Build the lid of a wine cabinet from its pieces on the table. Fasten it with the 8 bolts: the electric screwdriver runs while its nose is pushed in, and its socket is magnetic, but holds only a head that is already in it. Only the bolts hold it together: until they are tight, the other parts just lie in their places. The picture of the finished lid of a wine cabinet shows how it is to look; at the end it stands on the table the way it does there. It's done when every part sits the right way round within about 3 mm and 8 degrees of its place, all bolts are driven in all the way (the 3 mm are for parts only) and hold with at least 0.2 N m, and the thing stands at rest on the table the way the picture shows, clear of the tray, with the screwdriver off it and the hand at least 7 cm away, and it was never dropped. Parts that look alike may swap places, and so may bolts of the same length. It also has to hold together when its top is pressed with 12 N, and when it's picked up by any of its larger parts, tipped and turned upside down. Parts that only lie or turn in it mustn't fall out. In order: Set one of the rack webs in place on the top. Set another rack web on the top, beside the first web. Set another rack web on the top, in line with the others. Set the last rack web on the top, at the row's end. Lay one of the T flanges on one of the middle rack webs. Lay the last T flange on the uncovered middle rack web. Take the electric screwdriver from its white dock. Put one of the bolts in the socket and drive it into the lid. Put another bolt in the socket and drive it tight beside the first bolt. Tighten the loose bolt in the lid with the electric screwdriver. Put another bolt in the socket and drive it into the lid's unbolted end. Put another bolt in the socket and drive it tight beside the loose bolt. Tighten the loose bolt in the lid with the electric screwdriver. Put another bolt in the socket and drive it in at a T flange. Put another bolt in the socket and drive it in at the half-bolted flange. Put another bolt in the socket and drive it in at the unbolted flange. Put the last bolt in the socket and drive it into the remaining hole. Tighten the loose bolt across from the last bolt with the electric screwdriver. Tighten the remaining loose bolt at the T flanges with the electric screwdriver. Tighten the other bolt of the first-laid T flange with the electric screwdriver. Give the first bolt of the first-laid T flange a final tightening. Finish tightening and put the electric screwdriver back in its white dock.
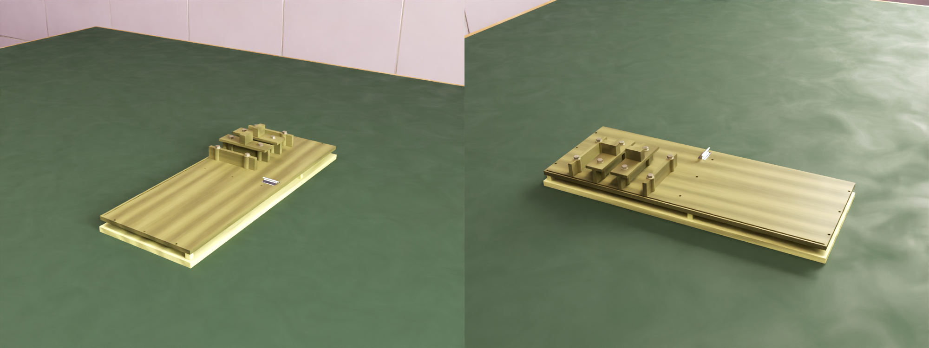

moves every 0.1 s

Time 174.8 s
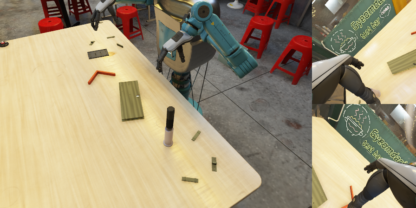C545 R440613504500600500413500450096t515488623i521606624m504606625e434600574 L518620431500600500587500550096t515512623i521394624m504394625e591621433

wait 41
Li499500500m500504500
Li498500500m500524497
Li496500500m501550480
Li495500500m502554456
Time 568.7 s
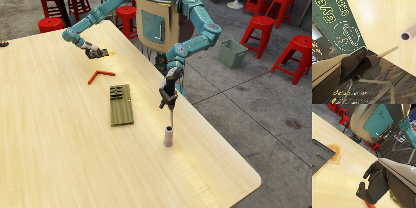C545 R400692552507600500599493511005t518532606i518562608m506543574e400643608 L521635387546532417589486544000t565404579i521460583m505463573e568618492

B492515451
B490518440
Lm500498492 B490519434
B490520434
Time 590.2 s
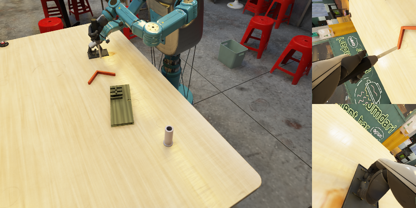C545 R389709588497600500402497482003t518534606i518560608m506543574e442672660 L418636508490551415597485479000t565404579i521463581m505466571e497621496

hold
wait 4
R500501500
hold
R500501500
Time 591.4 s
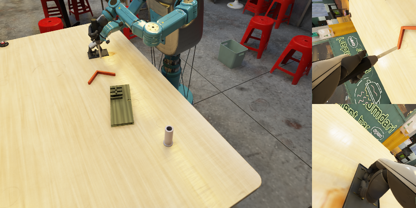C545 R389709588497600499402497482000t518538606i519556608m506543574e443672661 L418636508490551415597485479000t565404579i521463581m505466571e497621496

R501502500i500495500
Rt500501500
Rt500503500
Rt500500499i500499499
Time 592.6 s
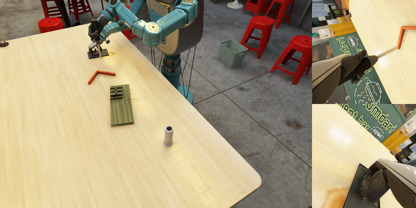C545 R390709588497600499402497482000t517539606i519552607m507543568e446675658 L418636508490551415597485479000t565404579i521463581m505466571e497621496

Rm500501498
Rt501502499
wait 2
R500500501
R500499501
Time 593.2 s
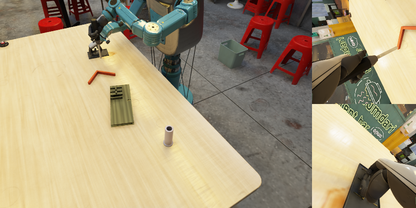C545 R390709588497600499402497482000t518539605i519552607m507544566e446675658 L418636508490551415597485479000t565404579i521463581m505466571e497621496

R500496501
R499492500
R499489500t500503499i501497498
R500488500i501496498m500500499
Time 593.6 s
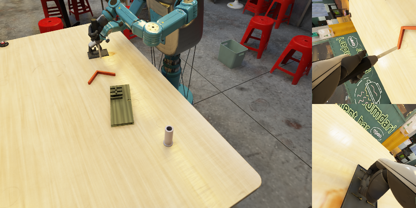C545 R389707588497600499402497482000t518539606i519552607m507544566e446674658 L418636508490551415597485479000t565404579i521463581m505466571e497621496

R500492500m500501498
hold
hold
Rm500500499
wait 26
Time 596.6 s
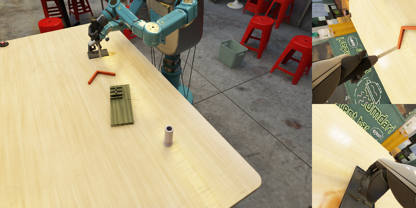C545 R389705588497600499402497482000t518539606i520552608m507545563e445674658 L418636508490551415597485479000t565404579i521463581m505466571e497621496

R501495500501499501500 L500497500
R501490499502496502500 L500493500
R503487497504493504500 L500489500
R505489496506491505500 L499487500501501500500
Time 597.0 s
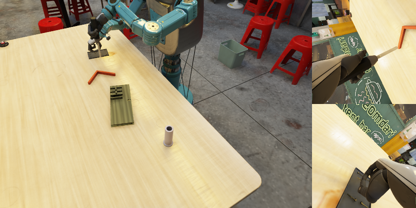C545 R390701587493600503403494475000t518539606i520552608m507545563e444673658 L418633508489552415597485479000t565404579i521463581m505466571e497620496

R508491495507489506500 L498487499502504499500
R509493494507489506500 L498489498504507498500
R510495492507489506500 L498492498505508498500
R511496492507489505500 L498495499505509498500
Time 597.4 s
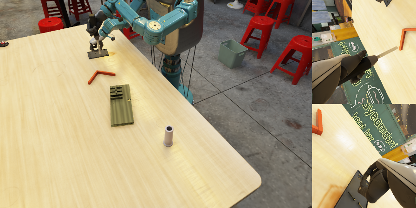C545 R394698585483598511409489459000t518539606i520552608m507545563e443672658 L417630508483556419594484469000t565404579i521463581m505466571e499618495

R512496492507489505500 L498498500505509497500
R513497492507489506500 L499500501505510497500
R514498491507489506500 L499502501505510497500
R515499490507489506500 L500503501505509497500
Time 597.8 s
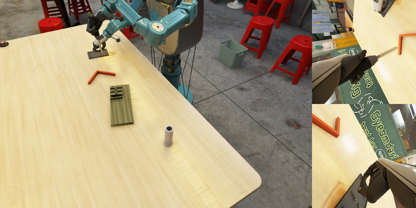C545 R399697582472594518418487444000t518539606i520552608m507545563e442672658 L416631508475562425588482455000t565404579i521463581m505466571e502618492

R516500489507489506500 L500504502505509497500e508500494
R516500489507489506500 L500505503506509498500
R516500489507489505500 L500507504506509498500
R516501488507489505500 L500509505505510497500
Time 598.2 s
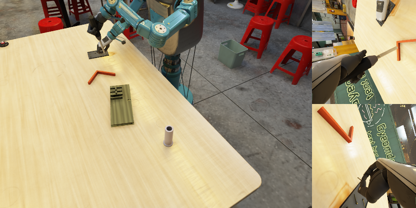C545 R405697577462590522429487431000t518539606i520552608m507545563e442672656 L416634510467568434580483443000t565404579i521463581m505466571e505619490

R516502488507489506500e498498494 L500510505505510497500
R517502488507489506500 L500509504505509497500
R517501489507489506500 L501510505505509497500
R517502489506489506500 L502511506505510497500
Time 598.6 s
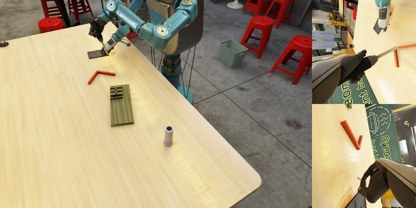C545 R411697572450583524442488419000t518539606i520552608m507545563e442672653 L416639512462573443571484431000t565404579i521463581m505466571e507621489

R517502488506489506500 L502512506505510497500
R518503488507489505500 L501512506505509497500
R518503488507489505500 L501513507505509497500
R518504489507489506500 L501512507505509497500
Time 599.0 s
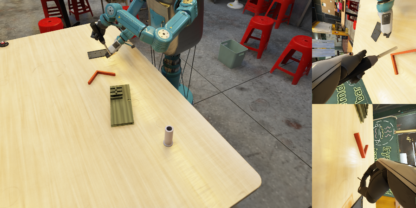C545 R418698567440576523457493410000t518539606i520552608m507545563e443672650 L416644515458578453560486422000t565404579i521463581m505466571e509624488

R519504488507489506500 L502513508505510497500
R519503487507489506500 L502514508505510497500
R520503487507489506500e500499487 L502515509505509497500
R520503487507489506500 L502516510505509497500
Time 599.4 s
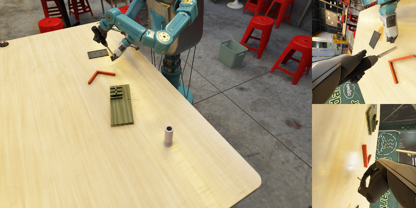C545 R426699562429568520472499404000t518539606i520552608m507545563e444672645 L416651519455582465549489413000t565404579i521463581m505466571e510628489

R520503487507489505500 L502516510505509497500
R520503487507489505500 L502516509505510497500
R520503487507489506500 L503516509505510497500
R519503487507489506500 L503516509505509497500
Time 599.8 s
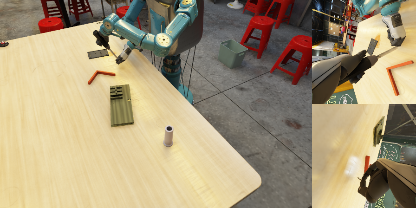C545 R434700556421560514487507401000t518539606i520552608m507545563e445672640 L417658523454586477536494407000t565404579i521463581m505466571e510632490

R519502486507489506500 L503516510505509497500
R520502486507489505500 L503517510505509497500
R522502486506489505500 L503516509504508497500
R523503486506489506500e505497484 L503514509504507497500
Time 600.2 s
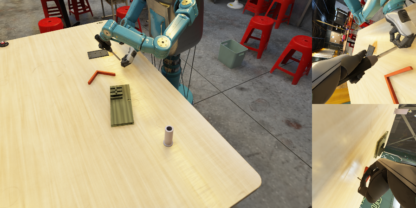C545 R442701550415552507502516401000t518539606i520552608m507545563e447672634 L418665528455589488524498403000t565404579i521463580m505466571e509636492

R521503486506490505500i501496497 L503512508503506497500
R519502488506491504500 L503510506503505498500
R515501491504494503500 L504509504
R510500493502496502500i500496497 L504507503
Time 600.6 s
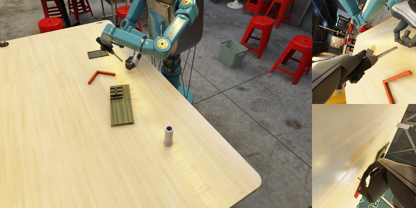C545 R449702545412547501512524404000t518539606i520552608m507545563e449671628 L420670530457590493518501402000t565404579i521463580m505466571e509639493

R505500496501498501500 L504506502
Rt501503499 L505507502500501499500e504501498
L505507502
L504504501
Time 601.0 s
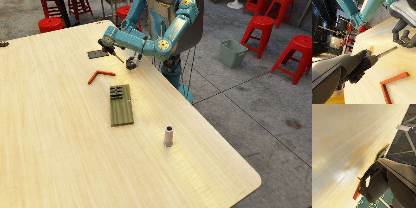C545 R450702545411546500513525404000t518539606i519552608m507545563e450671627 L421673531457590493517501402000t565404579i521463580m505466571e511640493

L502502501
hold
Rt500503499
hold
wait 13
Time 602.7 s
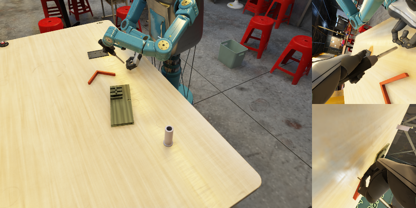C545 R450702545411546500513524404000t518539606i519552608m507545563e450671627 L422673531457590493517501402000t565404579i521463580m505466571e511640492

R498496498
R495492497
R496494497
hold
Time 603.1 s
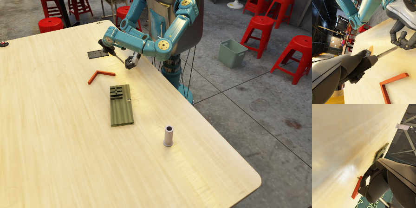C545 R449700544411546500513524404000t518539606i519552608m507545563e449670627 L422673531457590493517501402000t565404579i521463580m505466571e511640492

R500500500
R500498500
hold
R500498500
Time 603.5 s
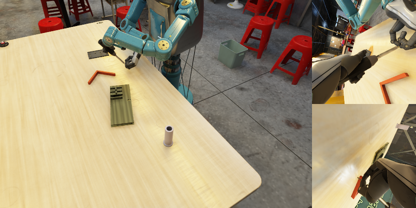C545 R449699544411546500513524404000t518539606i519552608m507545563e449670627 L422673531457590493517501402000t565404579i521463580m505466571e511640492

hold
R500499500
R499499500
hold
R500499500
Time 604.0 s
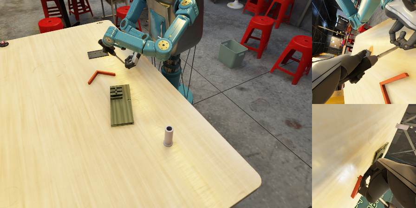C545 R449699544411546500513524404000t518539606i519552608m507545563e449670627 L422673531457590493517501402000t565404579i521463580m505466571e511640492

hold
hold
R500499500
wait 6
R500500499
R499499499
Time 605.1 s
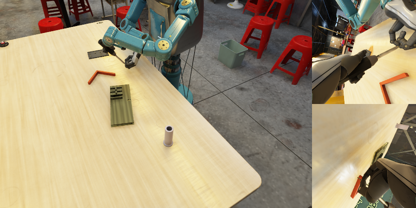C545 R449698543411546500513524404000t518539606i519552608m507545563e449670626 L422673531457590493517501402000t565404579i521463580m505466571e511640492

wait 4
R500499500
hold
hold
R500499500
hold
hold
hold
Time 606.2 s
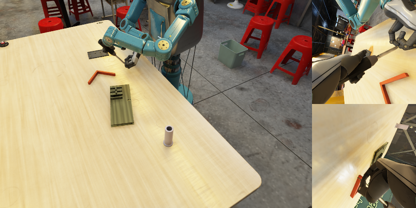C545 R448698543411546500513524404000t518539606i519552608m507545563e449669626 L422673531457590493517501402000t565404579i521463580m505466571e511640492

R500499500
hold
hold
hold
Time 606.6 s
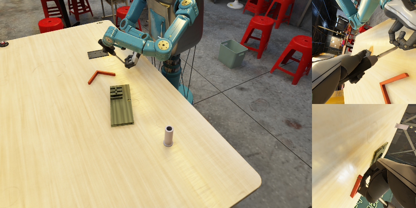C545 R448698543411546500513524404000t518539606i519552608m507545563e449669626 L422673531457590493517501402000t565404579i521463580m505466571e511640492

Rt499503499i501495497
hold
R500499500
hold
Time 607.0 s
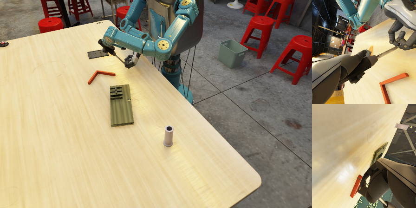C545 R448697543411546500513524404000t518539606i519552608m507545563e449669626 L422673531457590493517501402000t565404579i521463580m505466571e511640493

Li501501492
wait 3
Lm500497491
hold
hold
